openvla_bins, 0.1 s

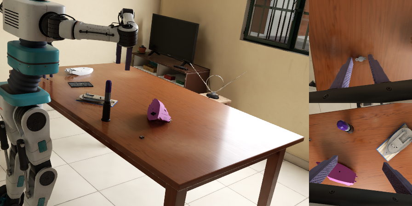R -168 -202 1926, -12 94 32, -43 -34 84, 128. L -718 -182 2456, -12 94 32, 62 -18 76, 44. Base. Camera 726, 12 -94 -32

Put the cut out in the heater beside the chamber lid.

128 128 128 128 128 128 255 128 129 128 128 128 128 76 128 128 128
